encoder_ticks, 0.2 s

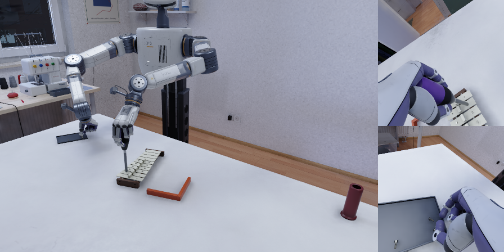R joints 72 31 -109 74 91 -99 -139, 465 -286 16, 6 -31 -95, -98 -20 0, 0, tips 18 36 106, 19 57 108, 7 43 74, -10 40 66, -21 39 59. L joints 86 27 -101 70 60 -53 56, 725 151 170, -1 0 -100, -100 0 1, 27, tips 15 -23 124, 23 -65 125, 5 -65 125, -10 -44 56, -22 -42 51. Torso joints 720. Base. Camera 1510 714 617, -87 -33 -38, -36 93 1
2869,2396,810,2888,3080,919,469,0,18,36,106,19,57,108,7,43,74,-10,40,66,-21,39,59,3030,2359,901,2845,2736,1446,2687,27,15,-23,124,23,-65,125,5,-65,125,-10,-44,56,-22,-42,51,720,0,0,2048

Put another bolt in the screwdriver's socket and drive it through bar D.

2869,2396,810,2888,3080,919,469,0,18,36,106,19,57,108,7,43,73,-10,40,66,-22,39,59,3030,2354,901,2842,2736,1444,2688,12,17,-57,111,21,-48,119,6,-51,120,-10,-44,56,-21,-42,51,720,0,0,2048
